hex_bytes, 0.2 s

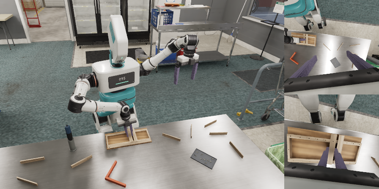R -63 1001 985, 14 99 3, 96 -15 24, 23. L 286 578 1058, 0 100 0, 88 0 48, 128. Base. Camera 1035, 2 55 83, 100 -3 0

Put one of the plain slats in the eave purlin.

800800800800800800B48800800800800800800000800800800
